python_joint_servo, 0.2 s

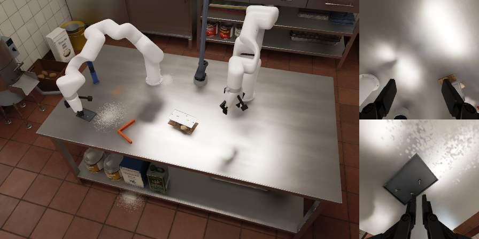R joints -40 33 5 98 -2 52 -161, 527 -659 822, -4 5 -100, 79 61 0, 11. L joints -3 -24 11 143 5 61 55, 400 271 971, 0 0 -100, 77 -64 0, 84. Camera 1519 353 2156, -62 -22 -76, -28 96 -4
right.servo_j([-0.696, 0.584, 0.089, 1.718, -0.038, 0.911, -2.818])
right.gripper.move(0.011)
left.servo_j([-0.044, -0.416, 0.199, 2.489, 0.090, 1.062, 0.967])
left.gripper.move(0.084)

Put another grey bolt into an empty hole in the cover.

right.servo_j([-0.698, 0.548, 0.094, 1.792, -0.022, 0.868, -2.799])
